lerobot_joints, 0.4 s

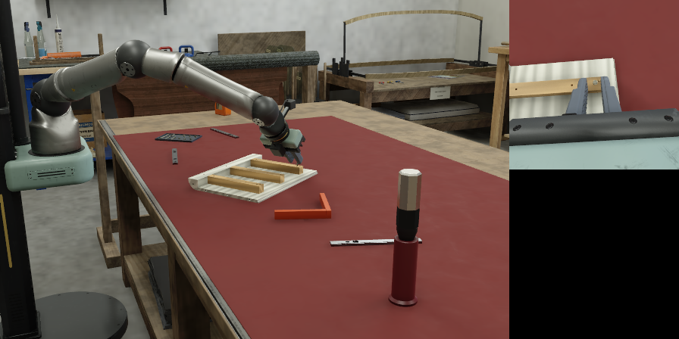R joints 58 65 32 59 18 52 -91, 667 -378 55, 57 39 -72, 57 -82 1, 18. Torso joints 430. Base. Camera -23 -1872 496, 34 90 -28, 93 -36 -2
{"j1.pos": 57.6, "j2.pos": 65.5, "j3.pos": 31.9, "j4.pos": 58.9, "j5.pos": 18.1, "j6.pos": 51.6, "j7.pos": -90.6, "grip.pos": 16, "t1.pos": 430.0, "forward.pos": 0.0, "left.pos": 0.0, "turn_left.pos": 0.0}

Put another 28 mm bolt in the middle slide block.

{"j1.pos": 57.5, "j2.pos": 62.9, "j3.pos": 31.6, "j4.pos": 62.2, "j5.pos": 18.0, "j6.pos": 50.3, "j7.pos": -89.6, "grip.pos": 16, "t1.pos": 430.1, "forward.pos": 0.0, "left.pos": 0.0, "turn_left.pos": 0.0}
